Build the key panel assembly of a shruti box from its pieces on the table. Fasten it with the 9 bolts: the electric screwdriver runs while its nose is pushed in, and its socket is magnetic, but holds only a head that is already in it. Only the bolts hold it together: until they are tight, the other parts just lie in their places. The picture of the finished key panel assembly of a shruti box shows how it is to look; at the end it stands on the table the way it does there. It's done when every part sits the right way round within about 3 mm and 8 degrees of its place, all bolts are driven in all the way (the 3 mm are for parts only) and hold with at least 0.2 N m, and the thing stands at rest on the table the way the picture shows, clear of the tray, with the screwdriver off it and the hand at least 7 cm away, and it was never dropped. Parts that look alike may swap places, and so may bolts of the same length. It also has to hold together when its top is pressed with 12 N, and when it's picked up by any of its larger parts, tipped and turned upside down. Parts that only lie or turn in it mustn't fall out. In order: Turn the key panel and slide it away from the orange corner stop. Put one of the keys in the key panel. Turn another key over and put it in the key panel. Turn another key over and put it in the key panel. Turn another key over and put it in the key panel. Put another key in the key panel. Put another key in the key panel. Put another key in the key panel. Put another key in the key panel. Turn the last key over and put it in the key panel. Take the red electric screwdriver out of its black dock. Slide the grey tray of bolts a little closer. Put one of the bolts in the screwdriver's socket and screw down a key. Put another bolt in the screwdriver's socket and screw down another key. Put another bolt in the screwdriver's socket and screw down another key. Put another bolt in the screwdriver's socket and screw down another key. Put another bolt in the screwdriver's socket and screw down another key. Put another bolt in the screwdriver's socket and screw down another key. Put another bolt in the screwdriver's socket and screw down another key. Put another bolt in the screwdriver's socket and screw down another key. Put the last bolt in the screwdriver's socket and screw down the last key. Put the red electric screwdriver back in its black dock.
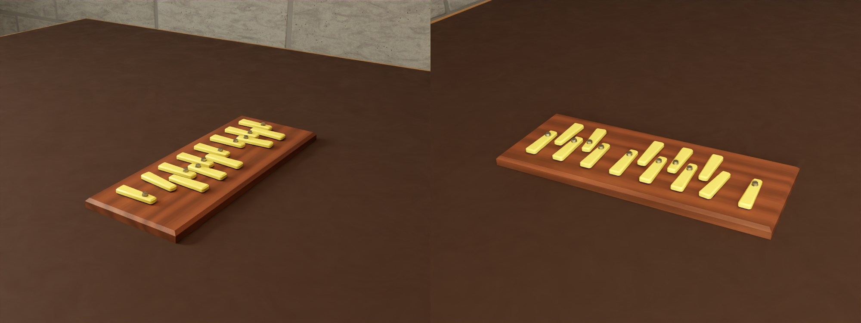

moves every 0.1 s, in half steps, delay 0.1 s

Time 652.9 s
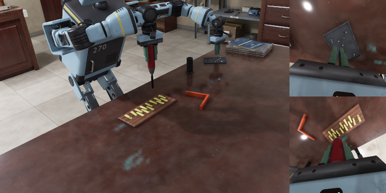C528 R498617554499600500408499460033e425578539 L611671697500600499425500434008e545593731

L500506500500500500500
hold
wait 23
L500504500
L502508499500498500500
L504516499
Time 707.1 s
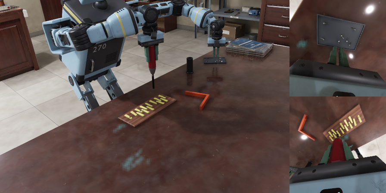C528 R499617554499600500408499460033e426578539 L605671683499600500598501482009e547591727

hold
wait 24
L500502500
L501506502
L501512504499498498500
L501518504
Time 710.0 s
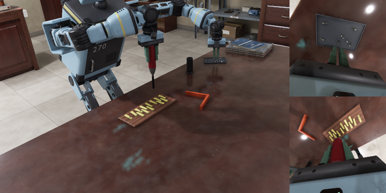C528 R499617554499600500408499460033e426578539 L605672683499600500598501481009e547592727

L501522504500498500500
L501522504500498500500
L499520504500498500500
L501516502
L500512500
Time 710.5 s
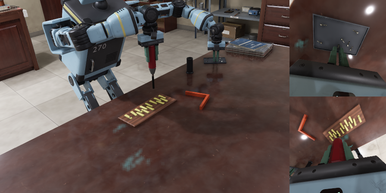C528 R499617554499600500408499460033e426578539 L606677684500600500599500483009e548594726

L500508500
Le499508502
hold
hold
hold
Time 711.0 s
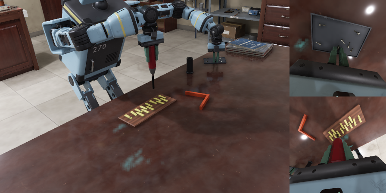C528 R499617554499600500408499460033e426579539 L606680684500600500599500483009e548595726

L500500500500500500491
hold
hold
hold
hold
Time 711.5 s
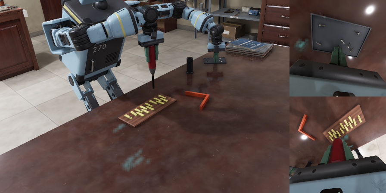C528 R499617554499600500408499460033e426578539 L606680684500600500599500483002e548595726

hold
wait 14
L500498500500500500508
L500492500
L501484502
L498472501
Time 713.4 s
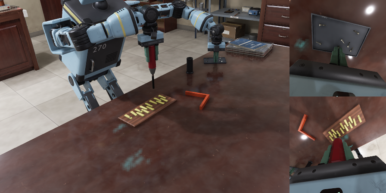C528 R499617554499600500408499460033e426579539 L606679684500600500599500483002e548595726

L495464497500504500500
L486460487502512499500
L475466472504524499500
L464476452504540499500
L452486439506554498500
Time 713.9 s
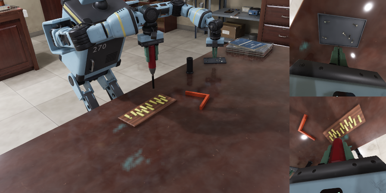C528 R499617554499600500408499460033e426578539 L602669680501600501595500470002e546593729

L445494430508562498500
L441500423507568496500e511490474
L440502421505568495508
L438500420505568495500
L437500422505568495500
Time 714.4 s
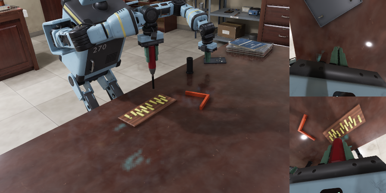C528 R499617554499600500408499460033e426579539 L586668659507600505561500421003e549591723

L437500424503568495500e512488461
L437500422500568494500
L440498419500568492500
L439500417500568492500
L437500416500568494500e509490442
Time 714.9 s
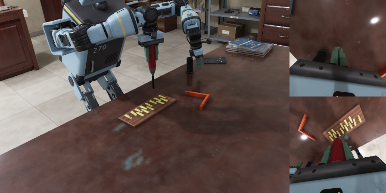C528 R499617554499600500408499460033e426579539 L569668638516599500500500400003e552588712

L436500418498568494500
L435502416496568493500
L434508419496568493500e504498439
L436500414494568493500
L435498416495568495500
